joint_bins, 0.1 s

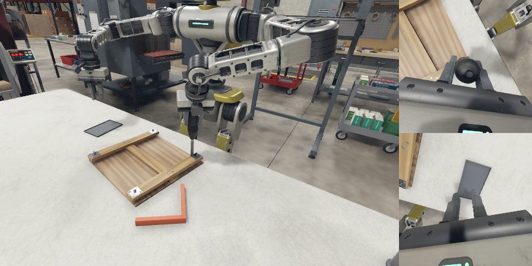R joints 66 65 -77 107 78 -85 6, 409 -311 172, 0 0 -100, 58 -82 0, 24. L joints 85 50 -104 110 106 -69 -81, 341 143 174, -30 -29 -91, -71 71 0, 36. Torso joints 472. Base. Camera 857 522 481, -73 -49 -48, -58 82 4

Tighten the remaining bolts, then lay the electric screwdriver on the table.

128 128 128 128 128 128 128 55 128 128 128 128 128 128 128 58 128 128 128 128
